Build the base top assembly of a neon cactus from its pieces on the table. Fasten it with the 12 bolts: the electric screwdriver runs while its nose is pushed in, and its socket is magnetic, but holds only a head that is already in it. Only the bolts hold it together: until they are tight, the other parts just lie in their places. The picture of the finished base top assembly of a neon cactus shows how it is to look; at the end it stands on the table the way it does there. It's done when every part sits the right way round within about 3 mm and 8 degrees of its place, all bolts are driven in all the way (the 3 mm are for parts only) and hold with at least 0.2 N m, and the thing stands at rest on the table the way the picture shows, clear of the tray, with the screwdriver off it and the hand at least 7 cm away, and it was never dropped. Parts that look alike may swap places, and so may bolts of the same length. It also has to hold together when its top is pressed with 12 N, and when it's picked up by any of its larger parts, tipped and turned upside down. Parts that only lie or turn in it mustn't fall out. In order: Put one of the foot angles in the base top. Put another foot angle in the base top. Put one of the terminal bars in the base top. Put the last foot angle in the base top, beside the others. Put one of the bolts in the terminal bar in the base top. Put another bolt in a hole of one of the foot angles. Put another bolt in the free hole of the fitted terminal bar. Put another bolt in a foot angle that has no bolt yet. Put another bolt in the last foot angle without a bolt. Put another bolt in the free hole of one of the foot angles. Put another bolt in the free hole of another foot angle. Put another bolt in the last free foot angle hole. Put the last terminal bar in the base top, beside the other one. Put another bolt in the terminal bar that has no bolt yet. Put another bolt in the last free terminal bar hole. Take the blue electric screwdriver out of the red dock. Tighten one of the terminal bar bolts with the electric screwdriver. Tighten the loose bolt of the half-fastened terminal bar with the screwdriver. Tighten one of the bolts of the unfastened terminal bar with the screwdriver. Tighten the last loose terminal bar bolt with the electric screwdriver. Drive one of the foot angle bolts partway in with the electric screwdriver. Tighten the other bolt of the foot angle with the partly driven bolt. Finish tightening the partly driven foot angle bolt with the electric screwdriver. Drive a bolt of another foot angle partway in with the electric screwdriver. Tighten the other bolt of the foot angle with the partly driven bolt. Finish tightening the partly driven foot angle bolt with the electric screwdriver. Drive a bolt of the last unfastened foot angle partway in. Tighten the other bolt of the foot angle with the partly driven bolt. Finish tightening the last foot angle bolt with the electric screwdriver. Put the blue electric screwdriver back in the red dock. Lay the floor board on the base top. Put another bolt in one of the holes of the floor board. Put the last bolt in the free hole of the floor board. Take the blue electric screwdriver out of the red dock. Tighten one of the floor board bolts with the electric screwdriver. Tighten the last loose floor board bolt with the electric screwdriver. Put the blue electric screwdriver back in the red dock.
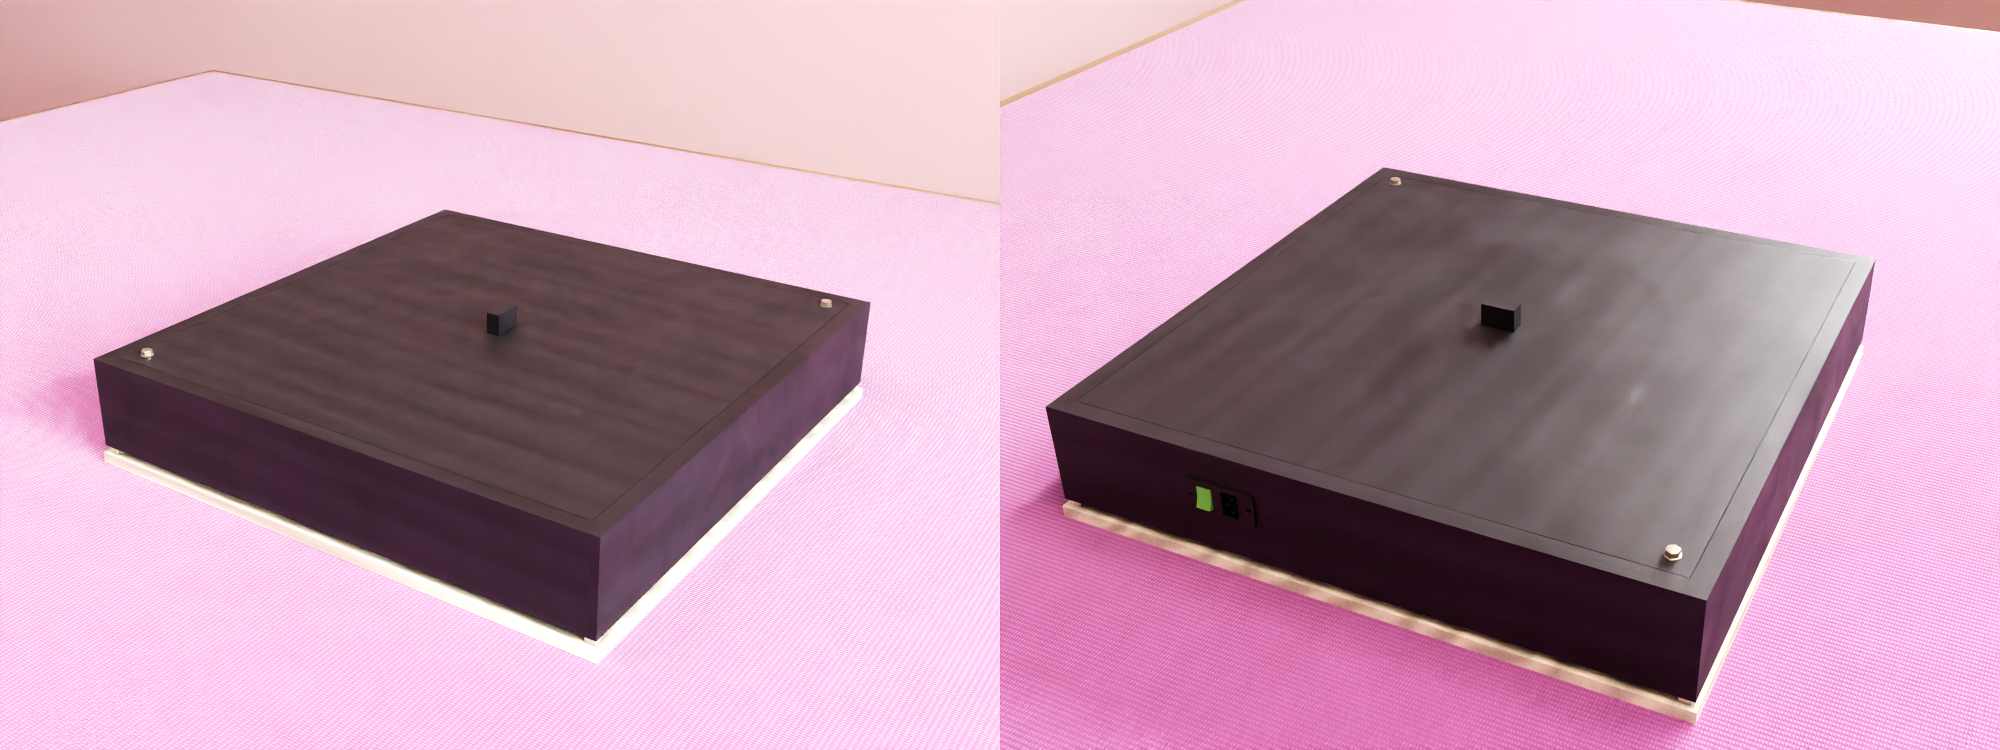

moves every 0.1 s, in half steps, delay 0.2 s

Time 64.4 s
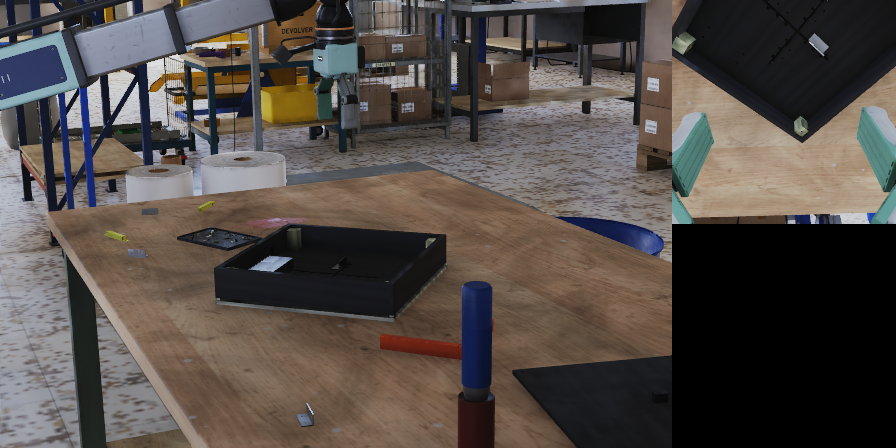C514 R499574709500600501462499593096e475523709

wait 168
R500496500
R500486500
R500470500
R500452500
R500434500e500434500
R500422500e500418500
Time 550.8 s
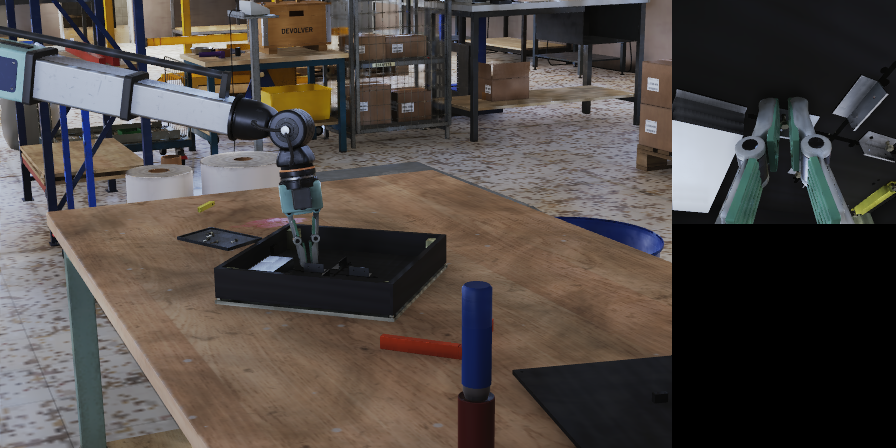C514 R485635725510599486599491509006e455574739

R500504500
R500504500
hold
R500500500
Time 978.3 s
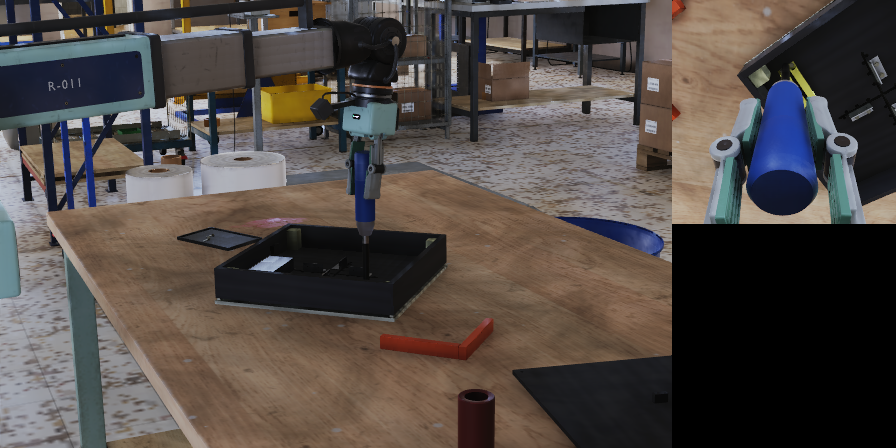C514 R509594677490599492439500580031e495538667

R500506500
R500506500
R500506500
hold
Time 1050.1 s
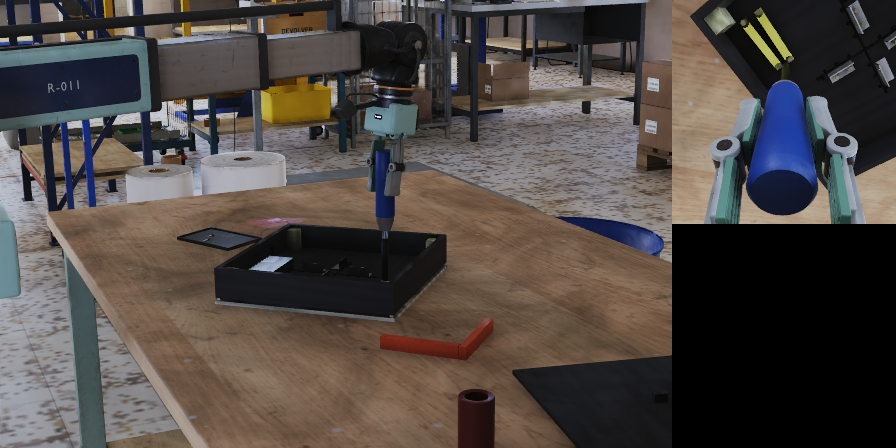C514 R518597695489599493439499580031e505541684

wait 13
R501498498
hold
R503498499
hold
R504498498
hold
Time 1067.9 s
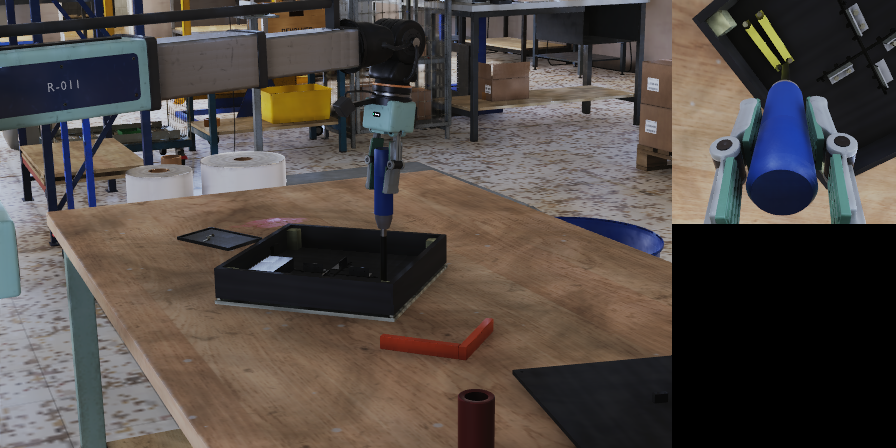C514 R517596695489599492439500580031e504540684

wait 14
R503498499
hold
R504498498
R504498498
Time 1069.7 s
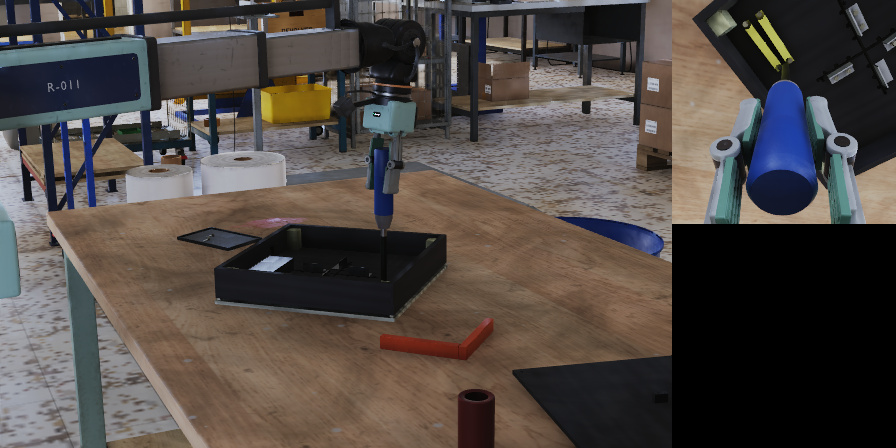C514 R517596695489599492439499580031e504540684

hold
hold
R503498499
hold
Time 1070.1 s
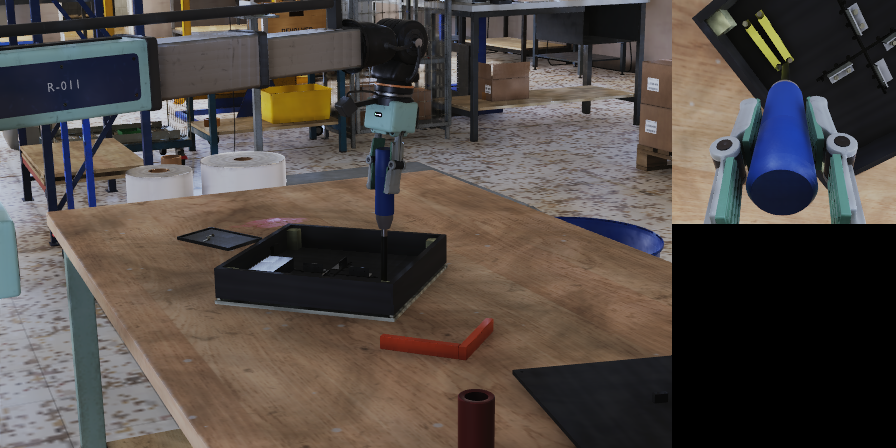C514 R517596695488599493439499580031e505540684

hold
hold
hold
hold
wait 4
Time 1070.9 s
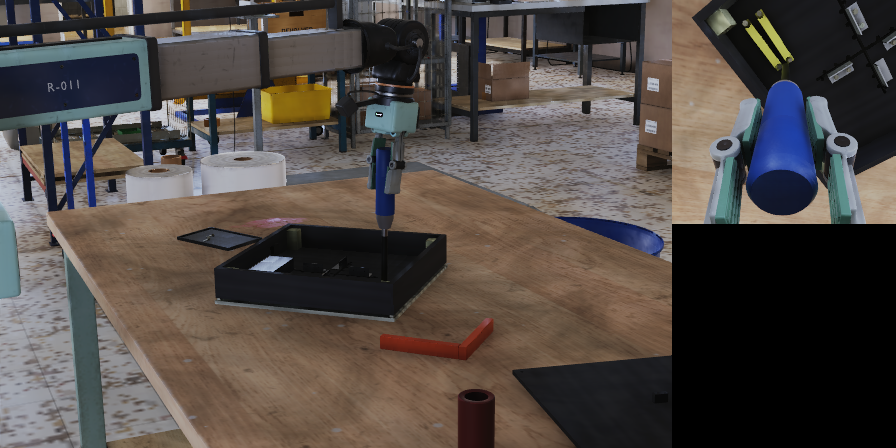C514 R518596695488599493439498580031e505540684

hold
hold
hold
hold
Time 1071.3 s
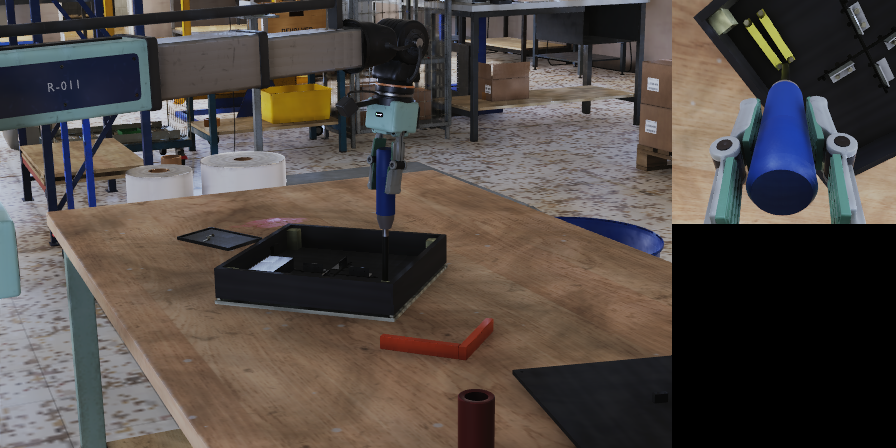C514 R518596694489599492439499580031e505540684

hold
hold
hold
hold
hold
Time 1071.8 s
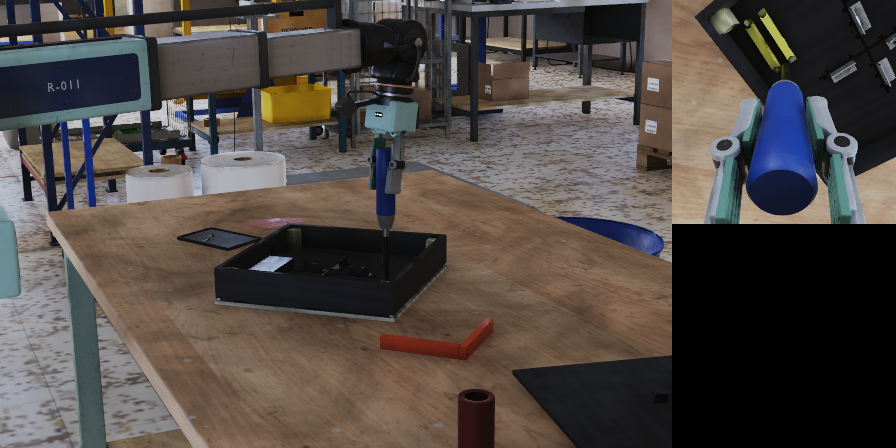C514 R518596695489599492439500580031e505540684

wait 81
R500496500
R499494502
R497488501
R497480501
R498478499
R499478497
R501480489
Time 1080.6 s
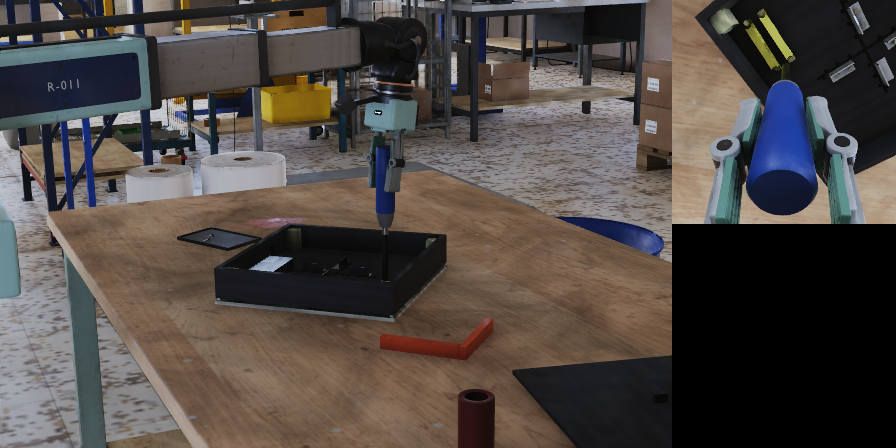C514 R518595695489599492439500580031e505539684

R504484477
R509486459
R512492442
R513496441
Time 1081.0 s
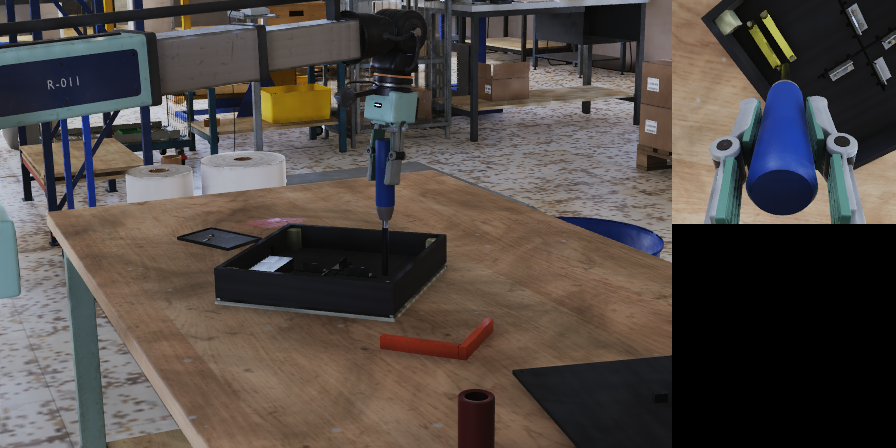C514 R518592694489599492439500580031e505536683

R512502447
R508506461
R507508476
R502508488
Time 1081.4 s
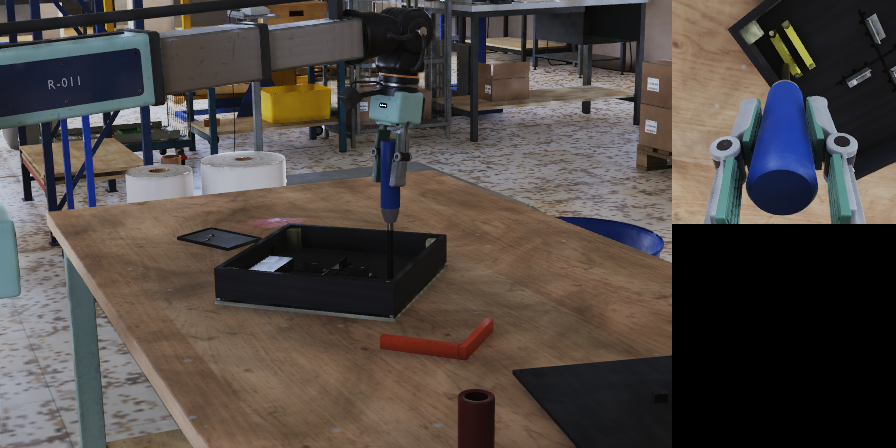C514 R520591685489599492439499580031e506536676

R503508495
hold
R501502498
hold
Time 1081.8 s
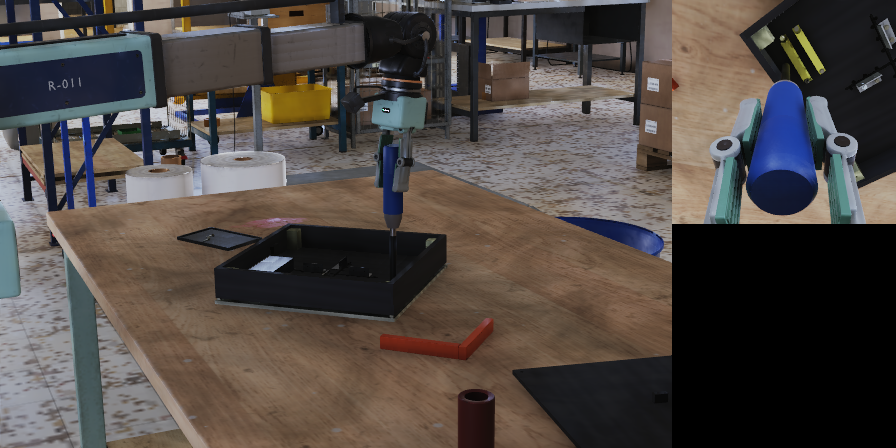C514 R520592682489599492439500580031e507537673

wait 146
R501498503
R502500508
R503500511
R504502514
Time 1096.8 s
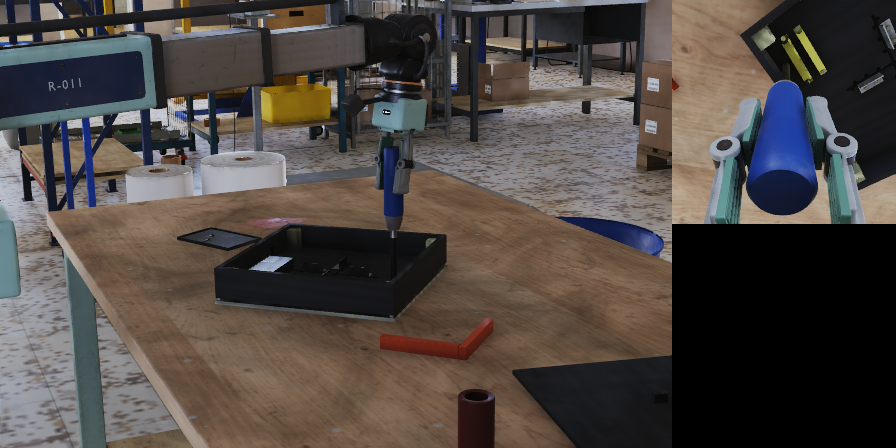C514 R520593682489599492439500580031e507537673

R504502514
R506502515
R506504515
R504504514
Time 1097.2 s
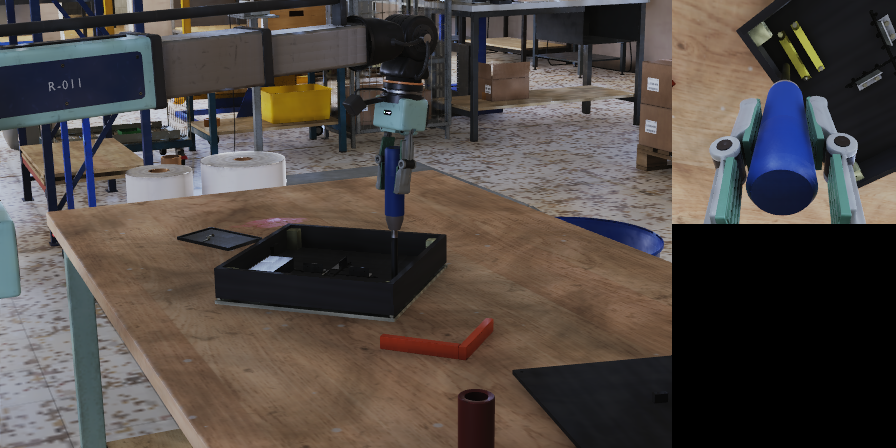C514 R521593684489599492439500580031e507538675

R504506514
R502508513
R502508508
R500508504
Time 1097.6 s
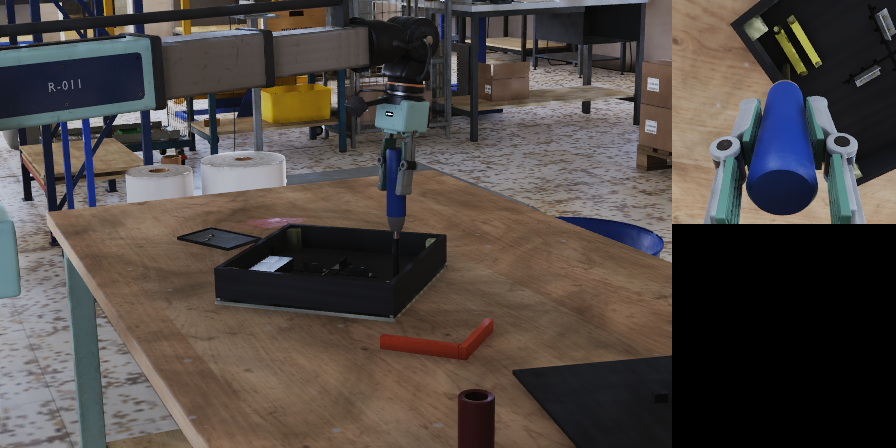C514 R522594686489599492439500580031e508539676

R499506502
hold
R500502500
hold
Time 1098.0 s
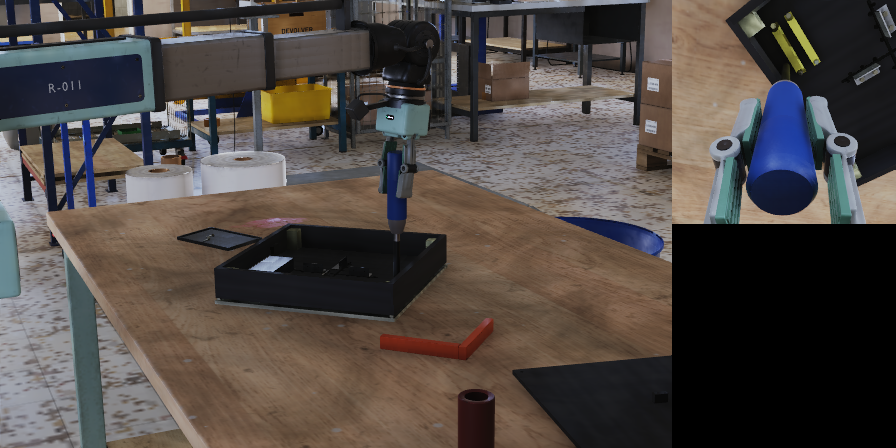C514 R522596687489599492439500580031e508540677

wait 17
R498498499
hold
R497498501
R497498501
R497498501
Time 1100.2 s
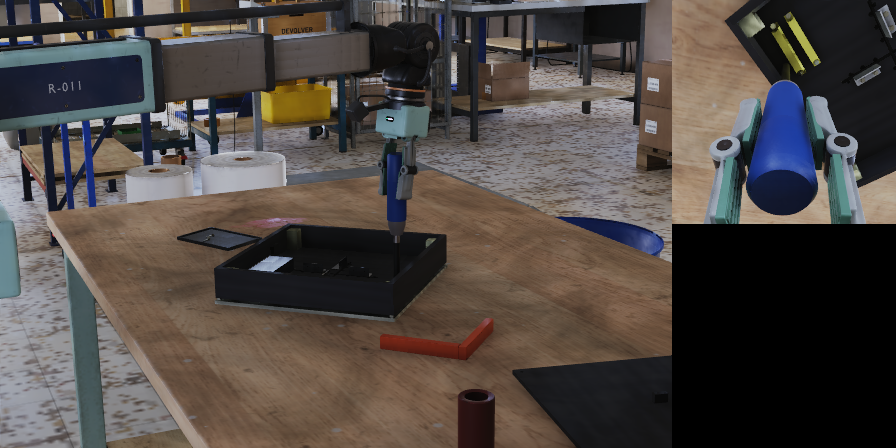C514 R522596687489599492439500580031e508540677

R497498501
R497498501
R497498501
R497498501
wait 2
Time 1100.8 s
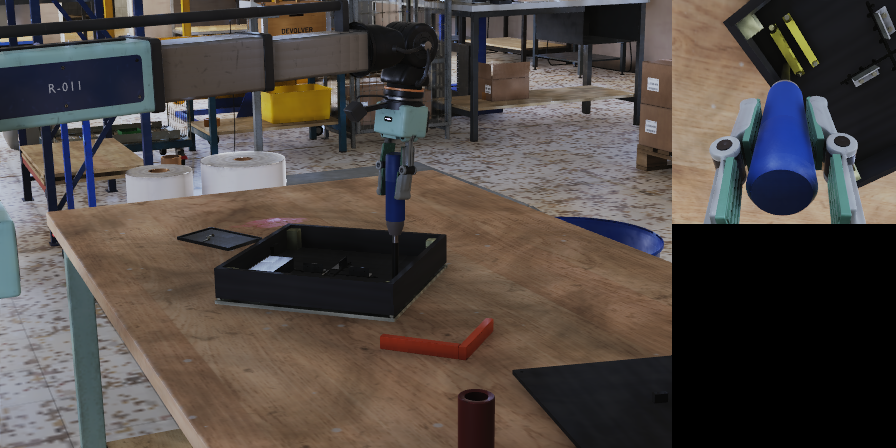C514 R521596687489599492439500580031e508540678

hold
hold
hold
hold
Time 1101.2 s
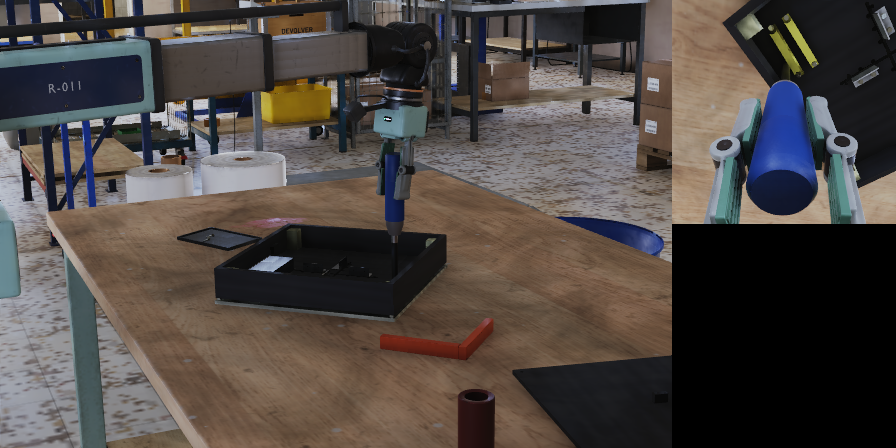C514 R521596687489599492439500580031e508540678

hold
hold
hold
hold
hold
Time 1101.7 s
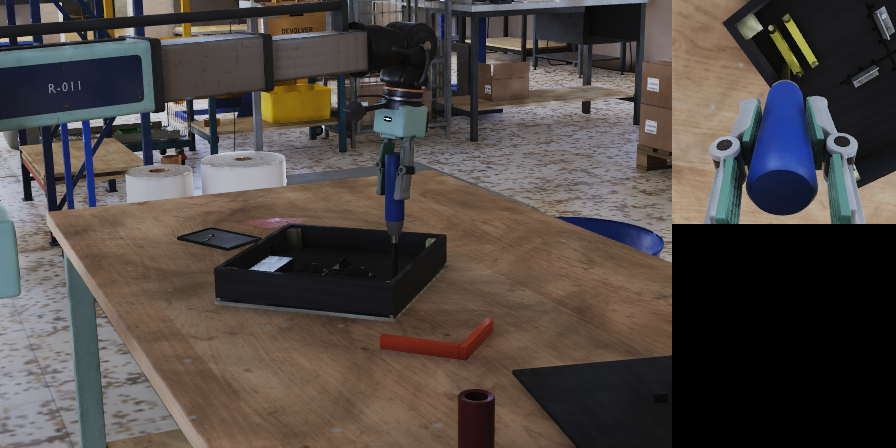C514 R521596687489599492439500580031e508540678

hold
hold
hold
hold
hold
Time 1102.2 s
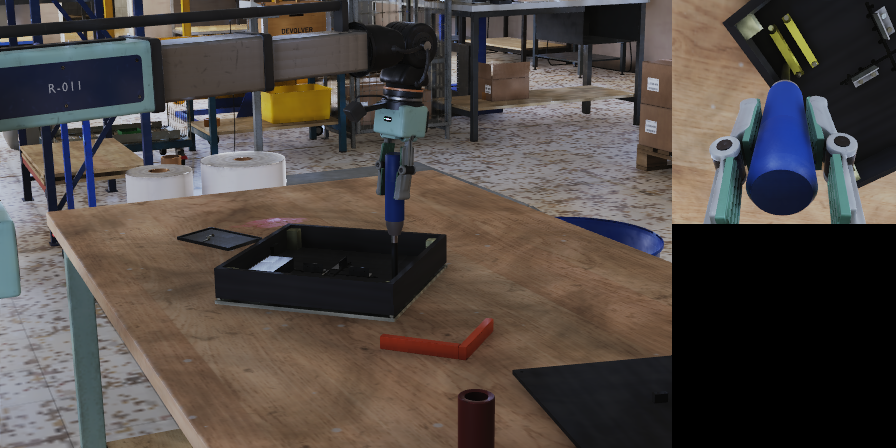C514 R521596687489599492439500580031e508540678

hold
hold
hold
hold
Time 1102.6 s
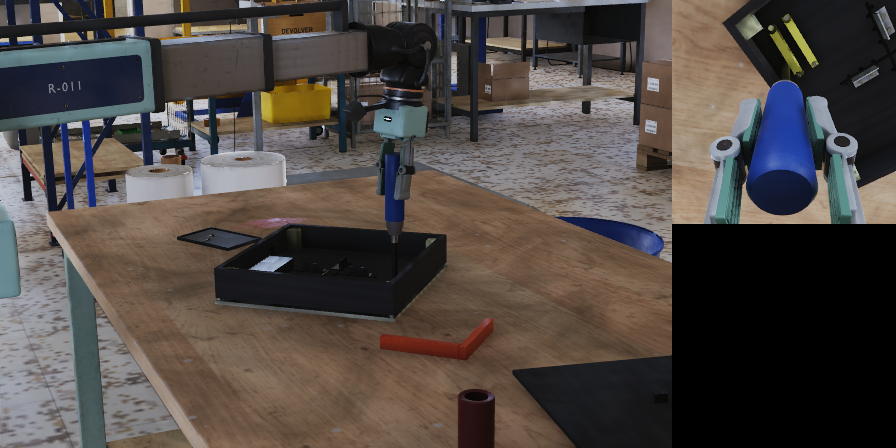C514 R521596687489599492439500580031e508540678

hold
hold
hold
hold
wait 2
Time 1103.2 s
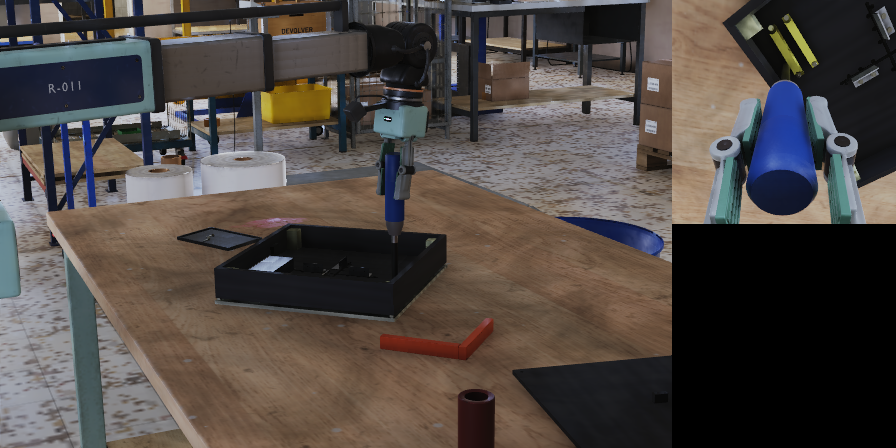C514 R521596687489599492439500580031e508540678

hold
hold
hold
hold
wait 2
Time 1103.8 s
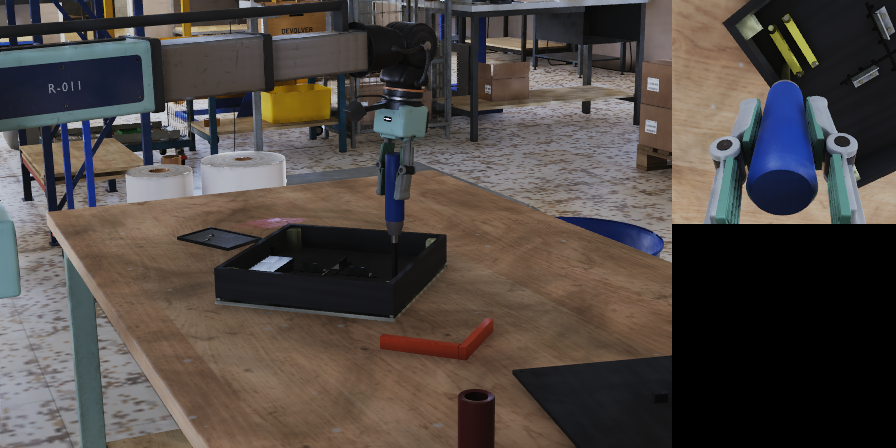C514 R521596687489599492439500580031e508540678

hold
hold
hold
hold
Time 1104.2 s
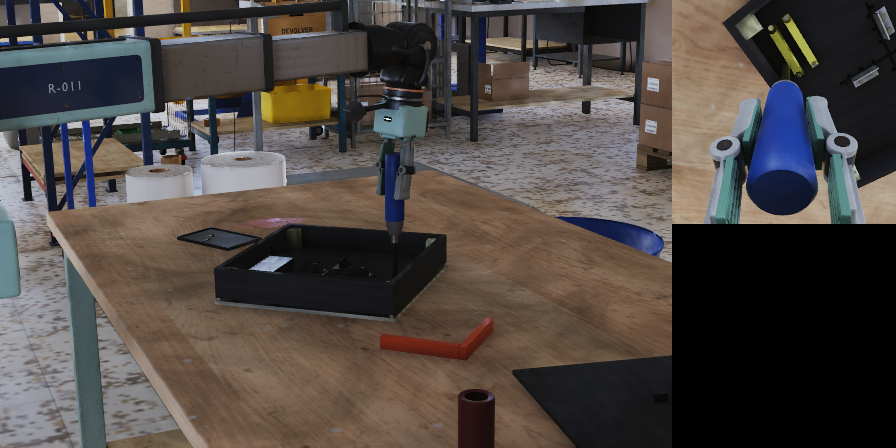C514 R521596687489599492439500580031e508540678

hold
hold
hold
hold
hold
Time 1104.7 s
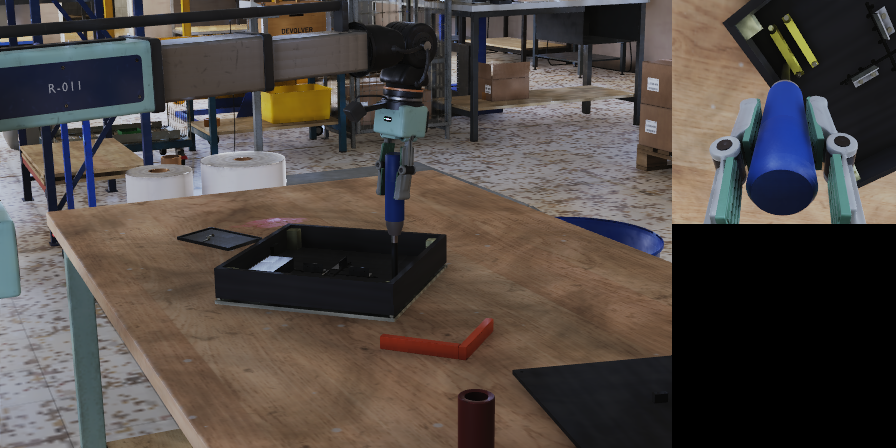C514 R521596687489599492439500580031e508540678

hold
hold
hold
hold
hold
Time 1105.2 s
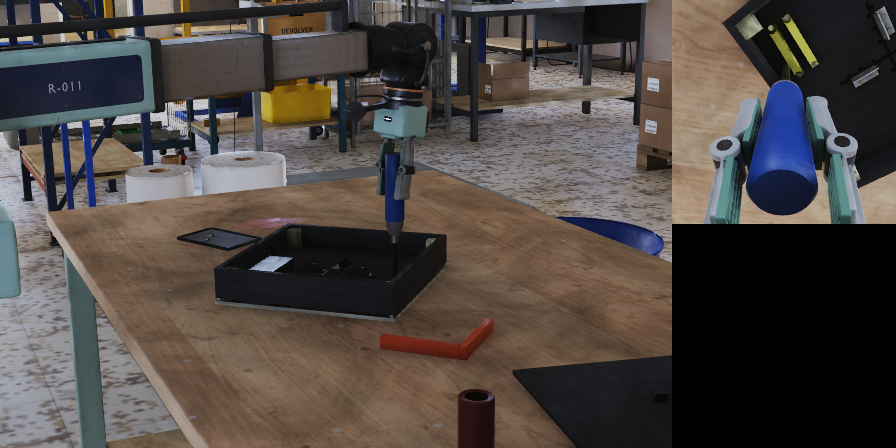C514 R521596687489599492439500580031e508540678

hold
hold
hold
hold
R498498499
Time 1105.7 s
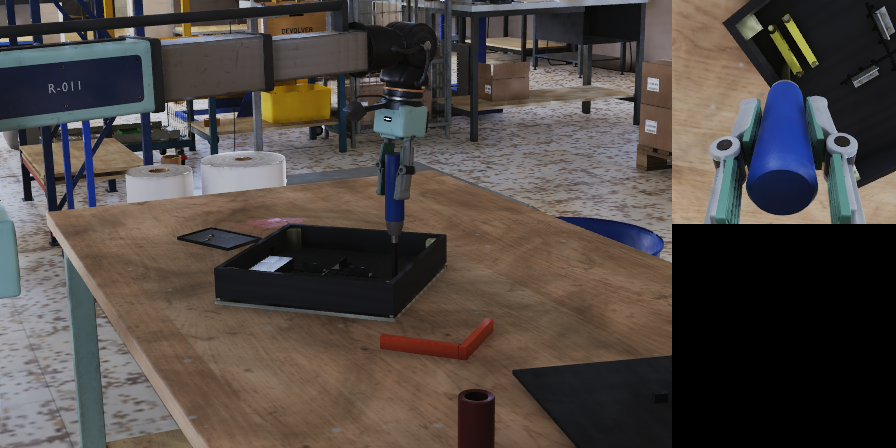C514 R521596687489599492439500580031e508540678

hold
R497498501
R497498501
R497498501
hold
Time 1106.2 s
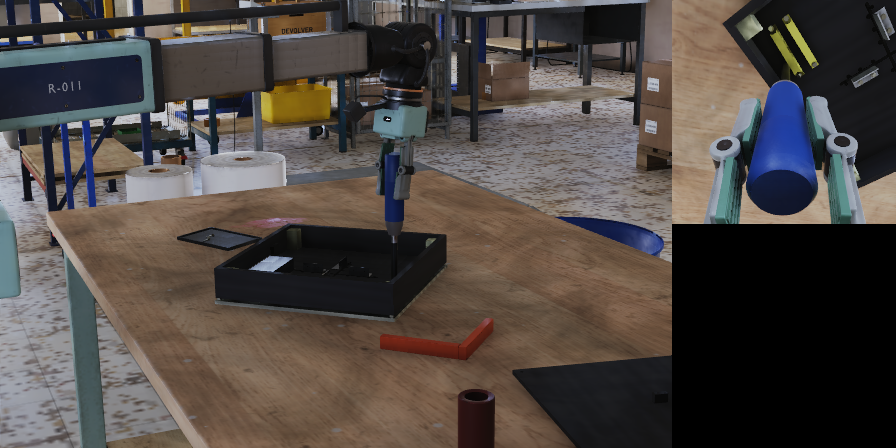C514 R521596687489599492439500580031e507540677

hold
R498498499
hold
hold
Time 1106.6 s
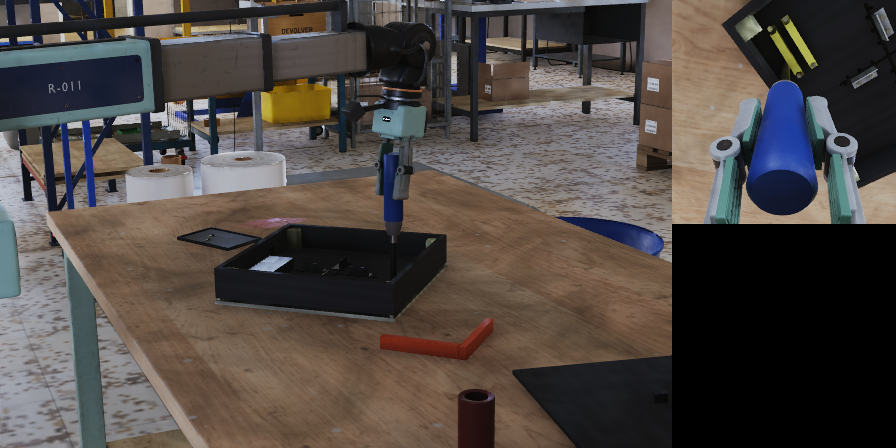C514 R521597687489599492439500580031e507540678

hold
hold
hold
hold
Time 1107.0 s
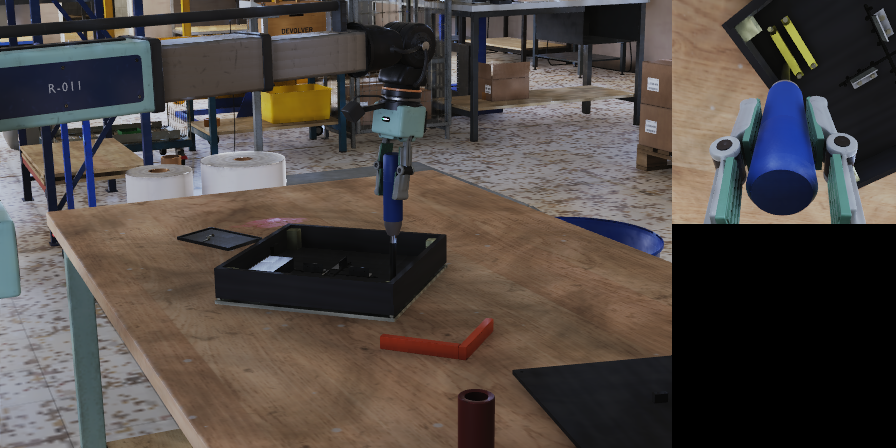C514 R520597687489599492439500580031e507540677

hold
hold
hold
hold
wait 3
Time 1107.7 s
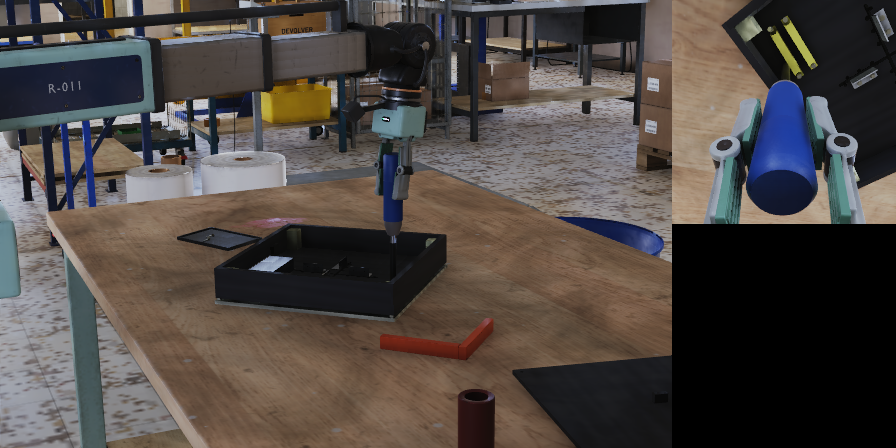C514 R520597687489599492439500580031e507540677

hold
hold
hold
hold
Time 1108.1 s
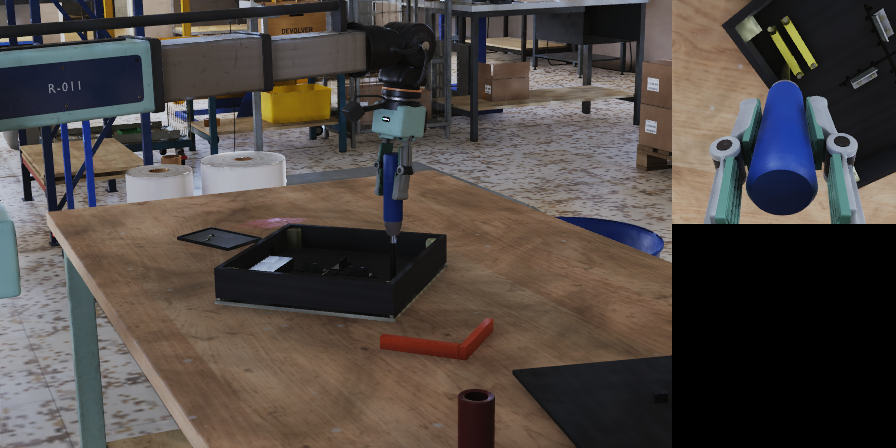C514 R520597687489599492439500580031e507540677

hold
hold
hold
hold
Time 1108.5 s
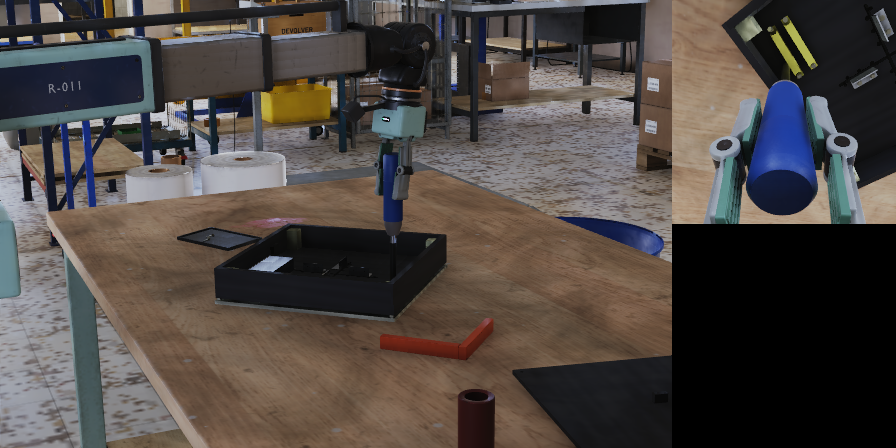C514 R520597687489599492439500580031e507540677

hold
hold
hold
hold
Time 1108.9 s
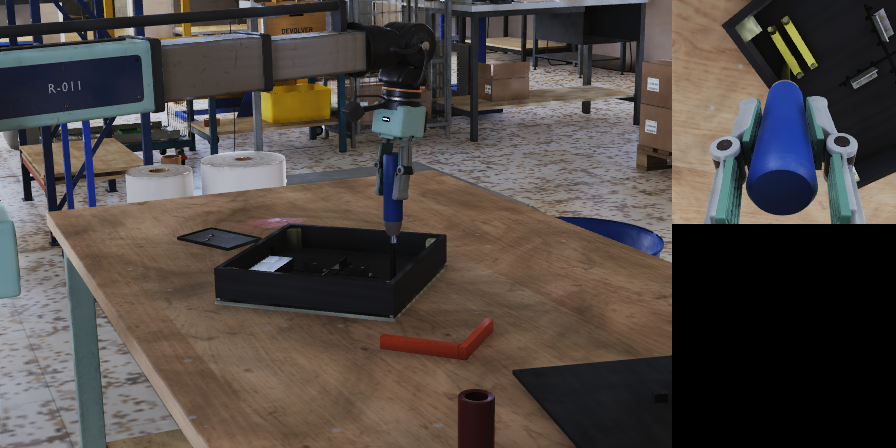C514 R520597687489599492439500580031e507540677

hold
hold
hold
hold
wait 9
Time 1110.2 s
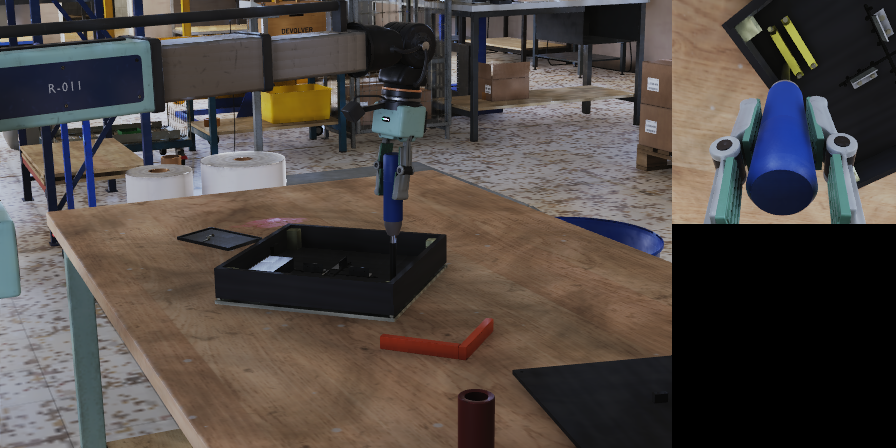C514 R520597687489599492439500580031e507540677

hold
hold
hold
hold
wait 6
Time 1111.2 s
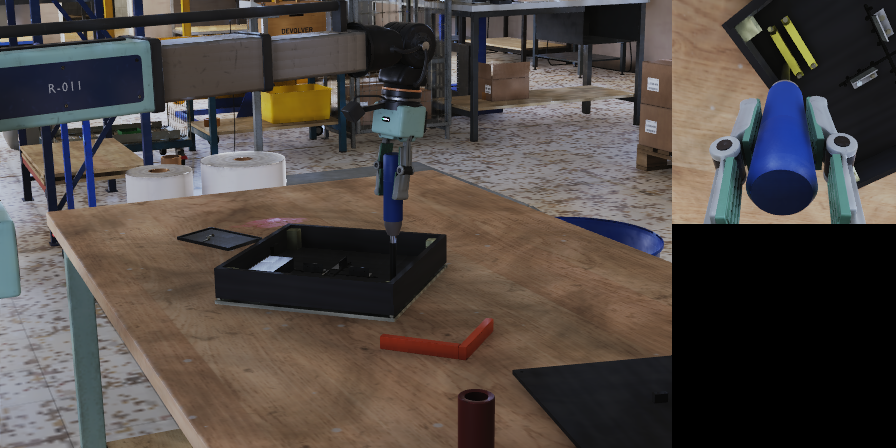C514 R520597687489599492439500580031e507540677

hold
R499498502
hold
R497498501
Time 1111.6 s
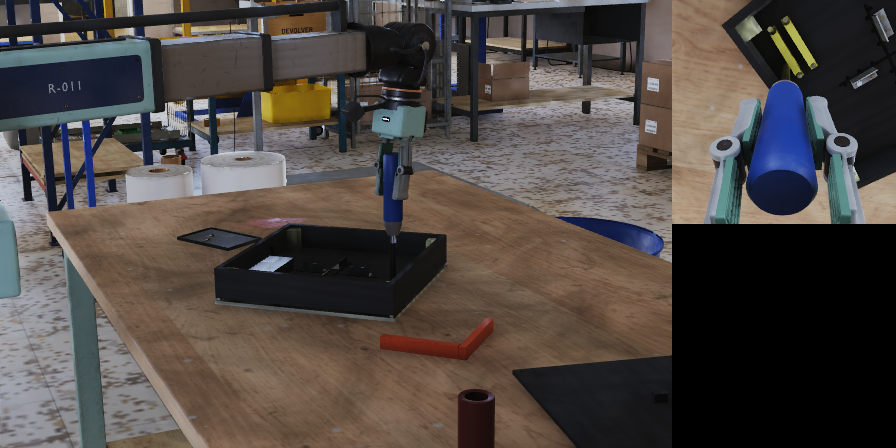C514 R520597687489599492439500580031e507540677

hold
hold
hold
hold
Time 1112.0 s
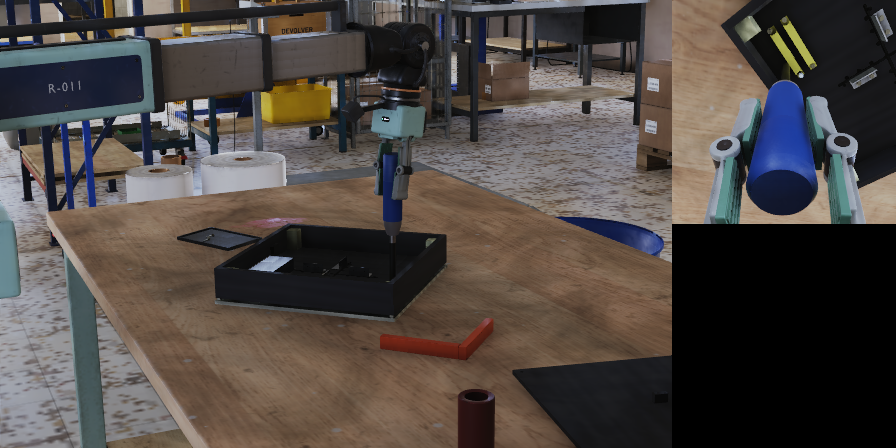C514 R520597687489599492439500580031e507540678

hold
hold
hold
hold
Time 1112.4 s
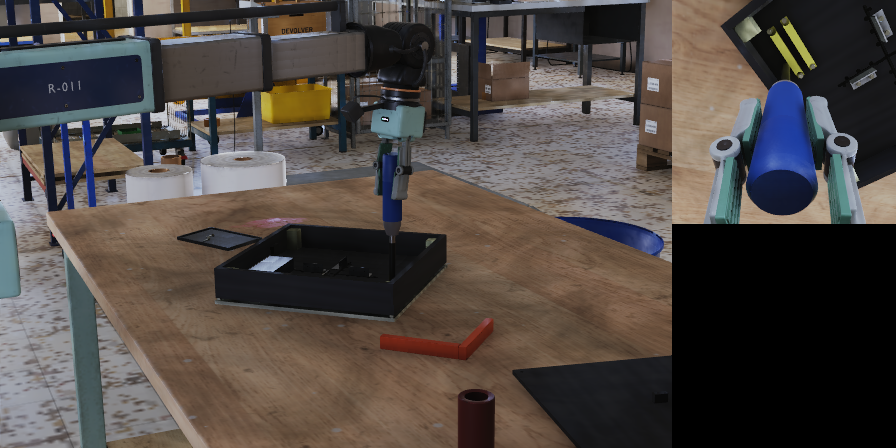C514 R520597687489599492439500580031e507540678

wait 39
R502498501
R503496499
R504494498
R504490498
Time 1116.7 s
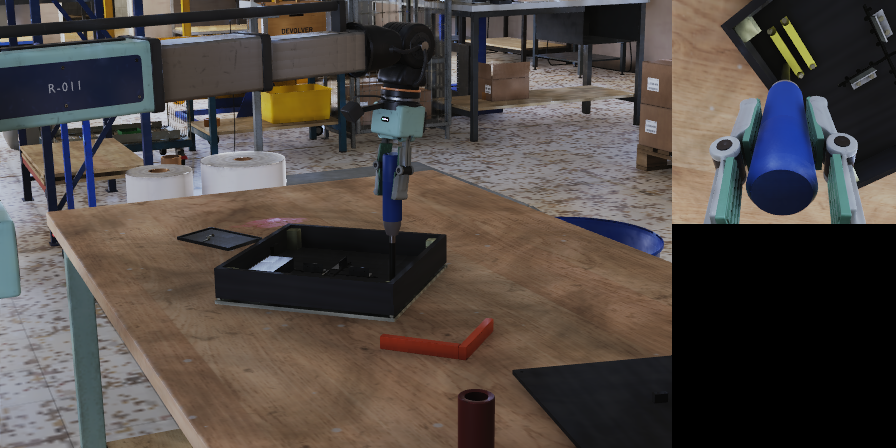C514 R520597687489599492439500580031e507540678

R501486494
R498484495
R493482492
R486484492
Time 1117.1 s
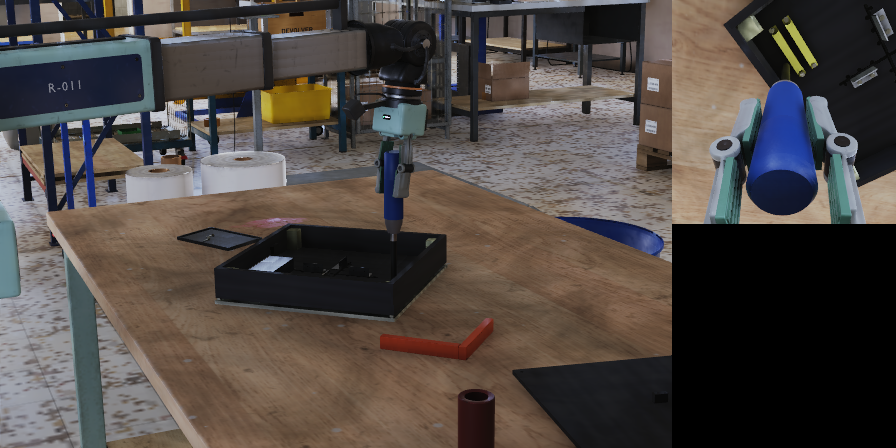C514 R521595687489599492439500580031e507540677

R482488492
R479494493
R481498494
R484502496
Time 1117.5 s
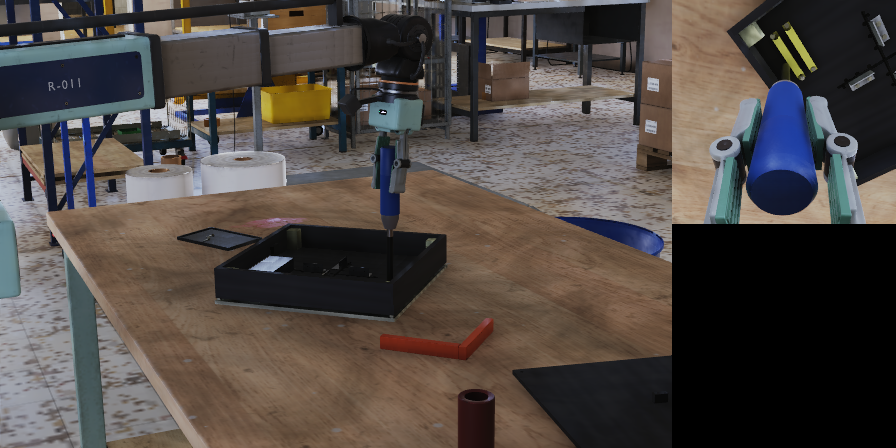C514 R519593686489599492439500580031e506538676

hold
R496502500
hold
R500500500
